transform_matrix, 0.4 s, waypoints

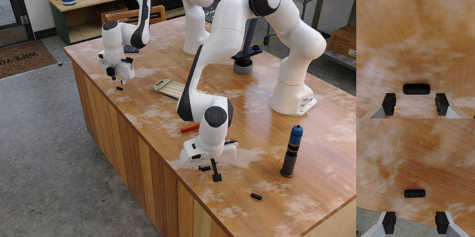R 632 -208 58, 0 0 -100, -37 93 0, 50. L 611 484 27, -8 -22 -97, 95 -31 -1, 50. Camera 1173 1180 917, -43 -67 -60, -84 55 -2
right matrix: -0.929 -0.371 -0.004 0.632 -0.371 0.929 0.002 -0.208 0.003 0.003 -1.000 0.058; gripper: 0.050
left matrix: 0.302 0.950 -0.084 0.611 0.924 -0.313 -0.221 0.484 -0.237 -0.011 -0.972 0.027; gripper: 0.050

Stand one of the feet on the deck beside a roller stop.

right matrix: -0.929 -0.371 -0.005 0.632 -0.371 0.929 0.002 -0.208 0.004 0.004 -1.000 0.058
left matrix: 0.296 0.951 -0.089 0.612 0.916 -0.309 -0.256 0.484 -0.271 -0.005 -0.962 0.017
